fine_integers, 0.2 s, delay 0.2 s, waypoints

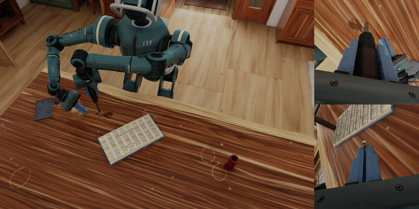R 434 -196 83, 16 90 -40, 72 -39 -57, 2. L 431 -103 270, 0 0 -100, 65 -76 -1, 28. Base. Camera 978 407 1072, -57 -20 -80, -32 95 -1
43400,-19601,8296,-19204,-7144,-6864,164,43132,-10284,26996,-29426,-10861,20,2845,0,0,0

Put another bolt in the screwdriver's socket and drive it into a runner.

43698,-14224,8296,-15847,-11315,-11031,12,43149,-10198,27140,-29503,-10642,26,0,0,-12,0
